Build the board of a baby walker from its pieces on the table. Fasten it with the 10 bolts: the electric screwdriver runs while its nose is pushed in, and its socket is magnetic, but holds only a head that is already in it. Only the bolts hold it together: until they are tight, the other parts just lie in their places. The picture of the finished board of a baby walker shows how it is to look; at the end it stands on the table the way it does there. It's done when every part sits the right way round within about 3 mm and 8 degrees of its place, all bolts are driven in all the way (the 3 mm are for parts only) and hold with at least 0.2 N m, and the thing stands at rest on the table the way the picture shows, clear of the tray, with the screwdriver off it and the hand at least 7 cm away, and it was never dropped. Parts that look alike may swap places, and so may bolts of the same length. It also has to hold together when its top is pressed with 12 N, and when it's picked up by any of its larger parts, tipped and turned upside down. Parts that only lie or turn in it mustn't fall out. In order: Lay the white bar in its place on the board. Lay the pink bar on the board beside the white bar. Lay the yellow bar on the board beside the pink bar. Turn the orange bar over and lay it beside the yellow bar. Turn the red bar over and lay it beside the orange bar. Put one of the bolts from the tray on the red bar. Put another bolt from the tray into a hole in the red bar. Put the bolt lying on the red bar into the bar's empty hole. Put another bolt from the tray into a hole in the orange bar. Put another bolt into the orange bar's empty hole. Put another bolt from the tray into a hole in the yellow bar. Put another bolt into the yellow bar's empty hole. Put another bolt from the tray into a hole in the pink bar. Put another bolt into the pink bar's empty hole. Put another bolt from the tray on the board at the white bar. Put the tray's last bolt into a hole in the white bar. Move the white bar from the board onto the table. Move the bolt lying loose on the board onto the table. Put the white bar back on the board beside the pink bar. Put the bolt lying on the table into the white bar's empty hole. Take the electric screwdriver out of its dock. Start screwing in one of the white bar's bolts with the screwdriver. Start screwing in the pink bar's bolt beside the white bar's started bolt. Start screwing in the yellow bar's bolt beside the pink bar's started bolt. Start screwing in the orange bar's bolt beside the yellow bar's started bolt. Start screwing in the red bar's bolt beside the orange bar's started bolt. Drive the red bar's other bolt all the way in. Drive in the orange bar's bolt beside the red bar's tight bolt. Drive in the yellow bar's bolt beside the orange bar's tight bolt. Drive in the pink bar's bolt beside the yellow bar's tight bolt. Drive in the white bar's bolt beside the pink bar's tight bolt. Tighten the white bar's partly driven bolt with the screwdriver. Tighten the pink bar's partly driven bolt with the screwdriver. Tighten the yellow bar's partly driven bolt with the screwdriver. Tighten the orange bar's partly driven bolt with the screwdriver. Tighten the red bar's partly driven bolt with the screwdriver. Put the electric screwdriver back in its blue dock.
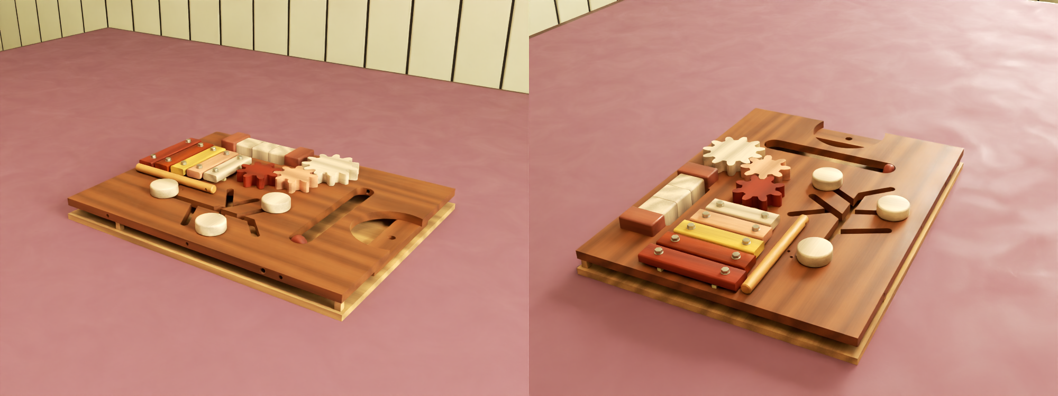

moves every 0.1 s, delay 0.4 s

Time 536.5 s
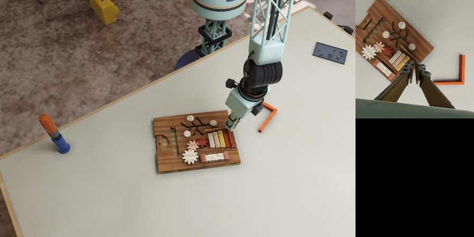C556 R549754418488599509573503568005e558564461

hold
hold
hold
hold
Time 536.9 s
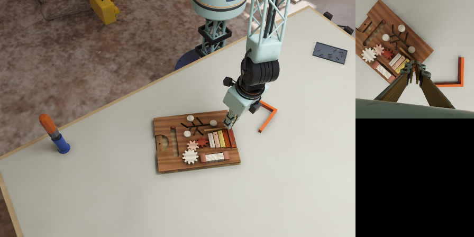C556 R547754420488599510573503568005e557564461

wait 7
R503501497
R507501493
R510501489
R511501489
R508504491
R504507495
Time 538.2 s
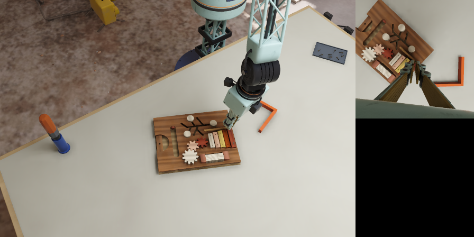C556 R548754419488599510573503568005e557564461

R500508497
R499506498
hold
R500501500
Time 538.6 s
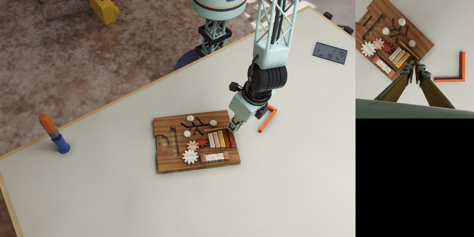C556 R552755415487599510573502568005e560567460

hold
hold
hold
hold
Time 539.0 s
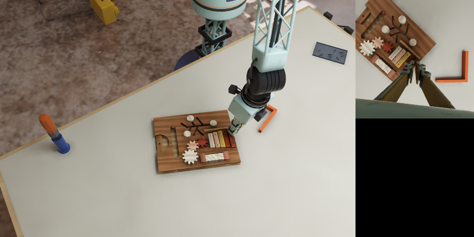C556 R551757415488599510573502568005e560569459

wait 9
R501501500
R502501500501500500500
hold
R501501500
hold
R500501500
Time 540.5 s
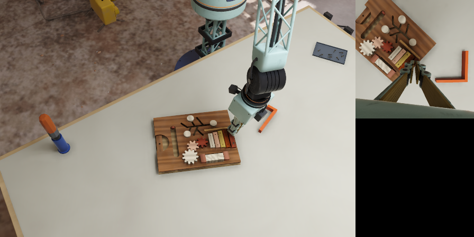C556 R552758415488599510573502568005e560569459

hold
R499501500
hold
hold
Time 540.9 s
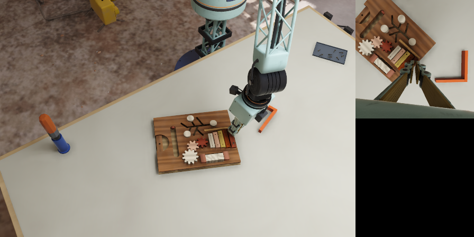C556 R552758415488599511573502568005e561570459

hold
R500501500
hold
hold
hold
R500502500
hold
R500501500
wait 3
R500502500
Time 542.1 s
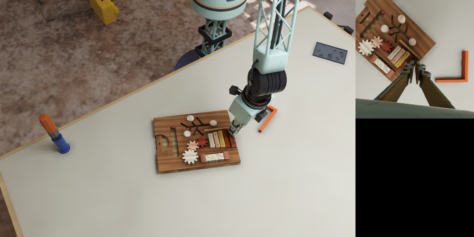C556 R552758415487599511573502568005e561570458

hold
hold
R500501500
hold
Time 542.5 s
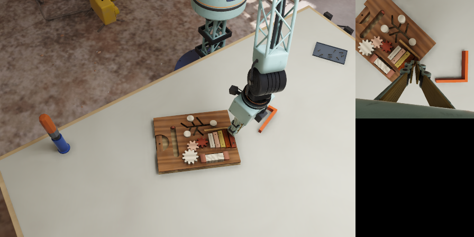C556 R552758415488599511573502568005e561570458

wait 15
R499495502
R498488504500500499500
R493485510499498496500
R488489518500496492500
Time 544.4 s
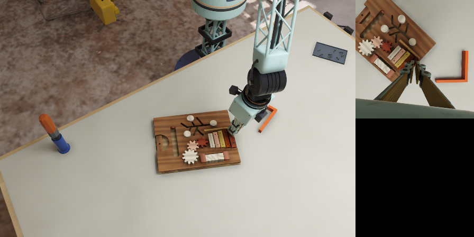C556 R552758415488599511573502568005e561570458

R486496521500495488500
R487498518500495487500
R489499513499495488500
R490499512499496488500
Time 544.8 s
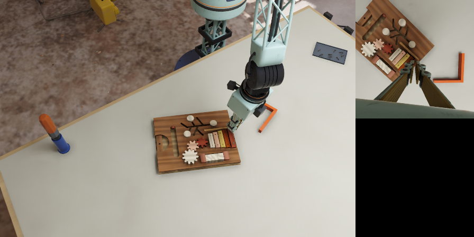C556 R551754416489599510573502569005e559565460

R490499512499496489500
R490500512499495489500
R491500512498495489500
R491501512498495489500
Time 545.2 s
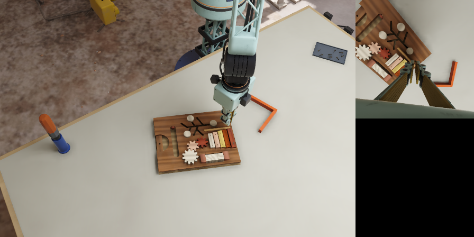C556 R545753424504600507566492575005e546560463

R490501512497495488500
R490501513497495487500
R489501514496495486500
R488501516496494486500
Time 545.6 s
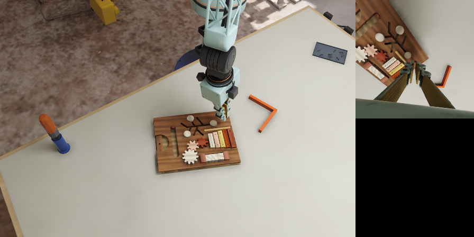C556 R541753429517598505559486579005e534559465

R487501518495494485500
R486501519494493483500
R486503520493493482500
R486505520493493481500
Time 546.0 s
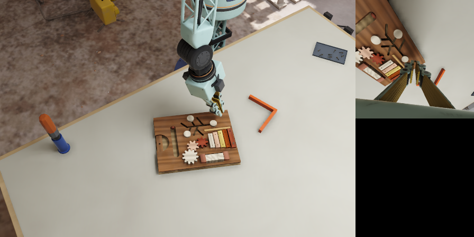C556 R536754435533594502550481584005e520560466

R485504520492494482500
R484503520491494482500
R484503520491494482500
R484505521491495482500
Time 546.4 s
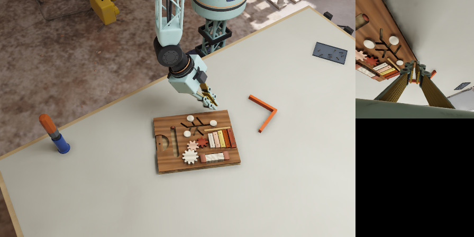C556 R531755443552586499537479591005e501566469

R485507521490495483500
R486507521489496483500
R487509520490496484500
R487511519491497485500
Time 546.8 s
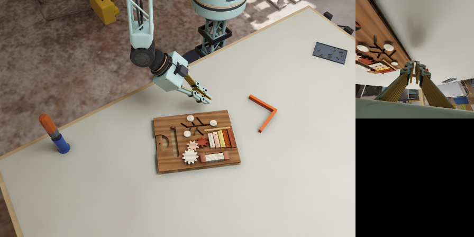C556 R524756451570571494524484596005e480578474

R489515517493498488500
R492520514494499491500
R496521509
R499517504
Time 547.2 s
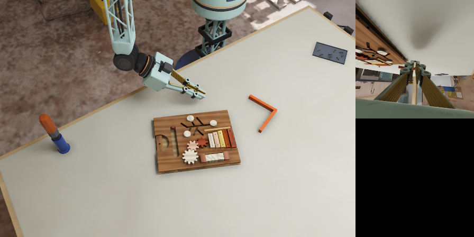C556 R519759459584553490515494599005e461595480

R500509501500500501500
hold
R500500500
hold
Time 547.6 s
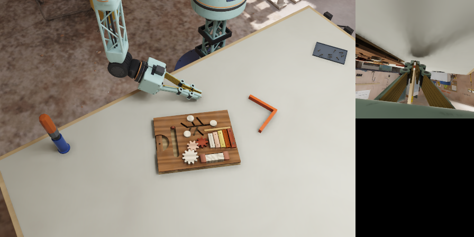C556 R516767464590542488513500599005e450612484

hold
hold
hold
hold
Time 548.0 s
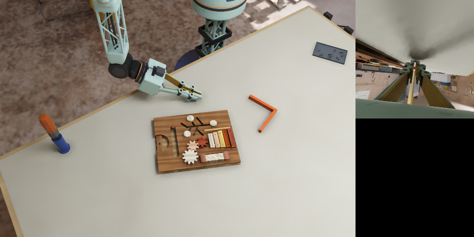C556 R516768464590543488513500599005e450614484

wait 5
R500501500
R500502500
hold
R500501500500500500514
R500501500500500500513
hold
hold
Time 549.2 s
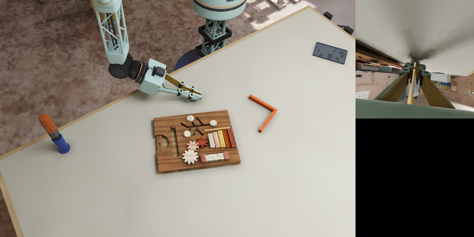C556 R516769464590543488513500599005e450615484

hold
hold
hold
hold
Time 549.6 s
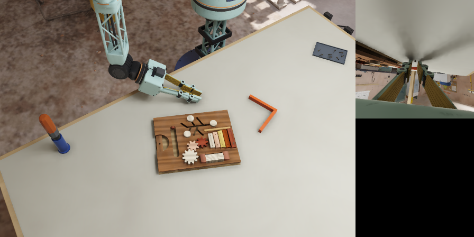C556 R516769464590543489513500599020e450615484

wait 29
R500499500
R500493500
R500487500500499499531
R499487499500498496500
R498493499499498494500
R498502500499499494500
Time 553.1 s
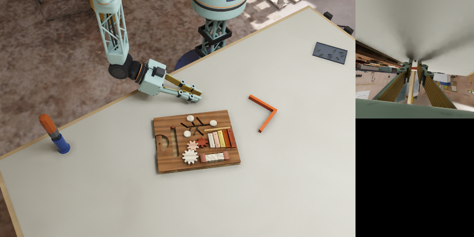C556 R516769464590543488513500599019e450615484

R499507501
R500507500
R501503500500500500500
hold
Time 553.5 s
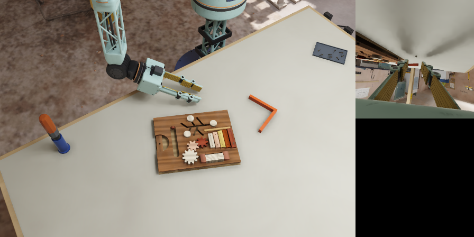C556 R516764464592538490511500599050e450614484

R500500500
hold
hold
hold
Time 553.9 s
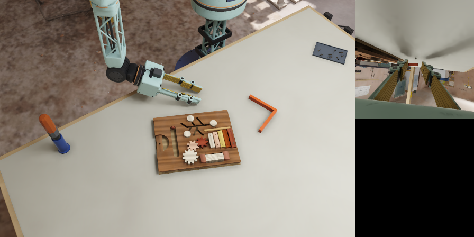C556 R516766464593536490510500599050e449618484

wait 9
R500500500500500500463
hold
hold
hold
hold
hold
R500501500
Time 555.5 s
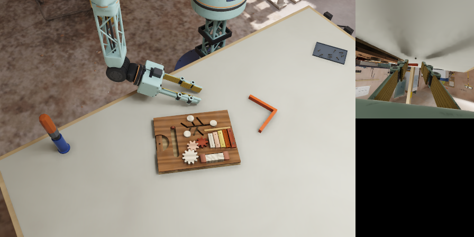C556 R516766464592537490511500599042e449618484

R500503500500499500500
R499505500500498500500
R499506499500497500500
R500506499500497500500
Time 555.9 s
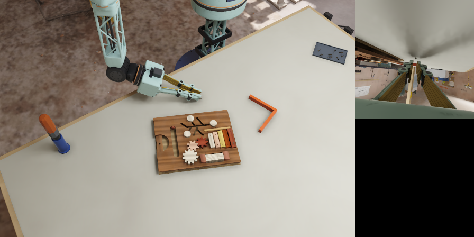C556 R516766464592537490511500599013e449618484

R501505500
R500503500
R499501500500500500500
R499501500500500500487
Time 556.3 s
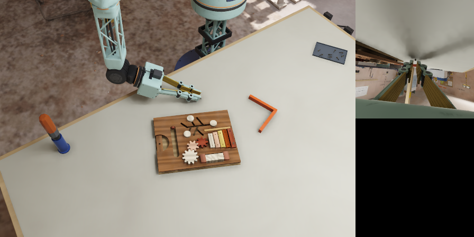C556 R515768464593537492508500600013e449620484

hold
hold
hold
R500502500
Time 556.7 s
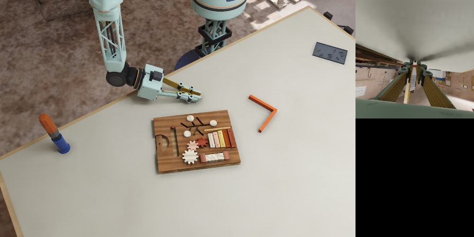C556 R515769464593536494506500600013e450622483

hold
hold
hold
hold
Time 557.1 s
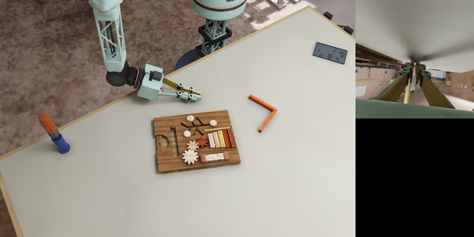C556 R515769464593536494507500600006e450622483

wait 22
R501497500
R502489500500500501500
R504482496502500504500
R508478488506501509500
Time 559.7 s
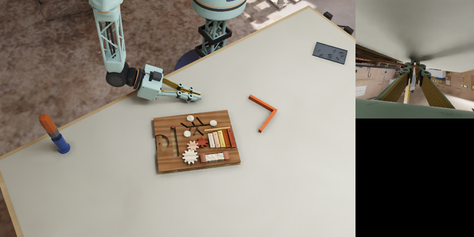C556 R515769464593536494506500600005e450622483

R513480482510501513500
R515484480511502516500
R514489480511503517500
R513491481510504518500
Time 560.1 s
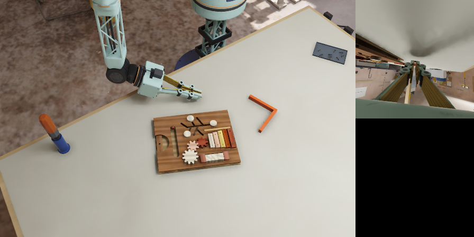C556 R516765463592539494508499600005e451617483

R513492481510504518500
R513492481509504518500
R513494480509505518500
R514495481508506518500
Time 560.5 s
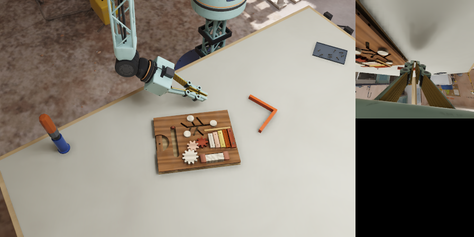C556 R521759455583556497513487598005e465595477

R514497481508506518500
R514498481507507518500
R514499481507507518500
R514498481506507519500
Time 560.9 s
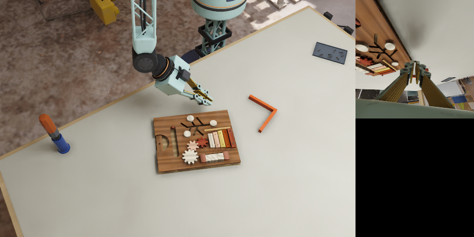C556 R526756448567574501524478595005e484578472

R514498481506507518500
R514497483505507517500
R513498485504506516500
R513499486503505515500
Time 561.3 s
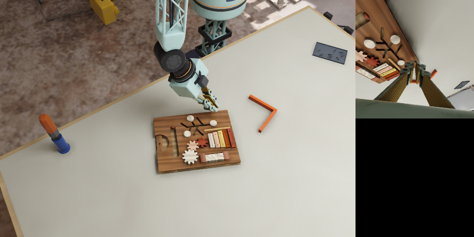C556 R533754439546589504540475588005e504567468

R512499486502505513500
R511499487502505512500
R510499488502505512500
R510500488502505512500
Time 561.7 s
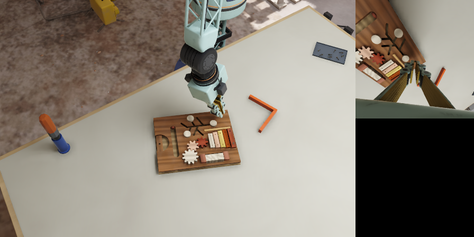C556 R538753433528596507553479582005e523561465

R510500488501506513500
R509500488501506513500
R509501488501505513500
R510501486501505513500
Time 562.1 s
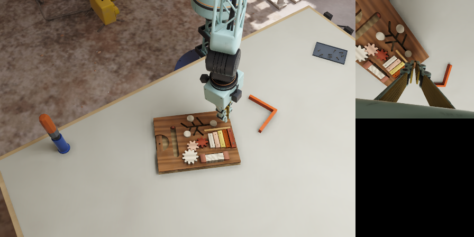C556 R543753426511599509562486577005e538560464

R511503484500505512500
R512506483500503509500
R509511486500502506500
R506513492
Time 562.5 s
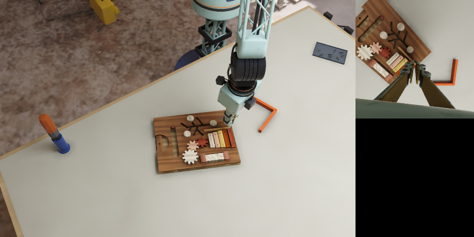C556 R547752422498599510569494572005e551561462

R501511498
hold
hold
R500500501
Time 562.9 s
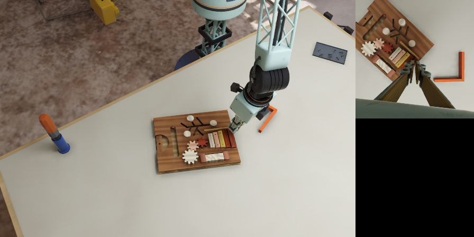C556 R552755415486598512574502568005e561567460

hold
hold
hold
hold
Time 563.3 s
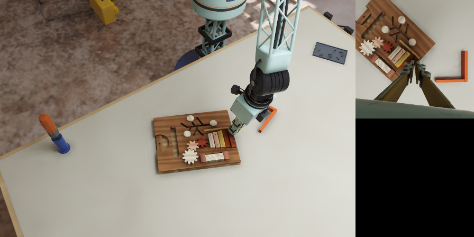C556 R552757415486598511574503568005e562569459

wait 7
R500500500499500500500
R500501501
hold
R500501500
R500501499
